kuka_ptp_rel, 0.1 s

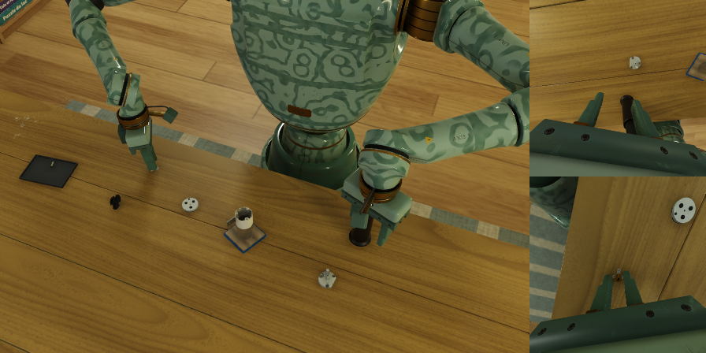R joints 46 73 -61 126 -136 84 -94, 371 -296 23, 4 15 -99, 86 49 11, 21. L joints 109 52 -104 112 121 -97 67, 471 243 151, -1 0 -100, -36 -93 0, 50. Torso joints 263. Base. Camera 1075 285 989, -60 -25 -76, -37 93 -1

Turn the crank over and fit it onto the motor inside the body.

R: PTP_REL {A1 -0.20, A2 0.10, A3 0.04, A4 0.06, A5 -0.07, A6 -0.19, A7 0.57}
R: GRIP(8.6)
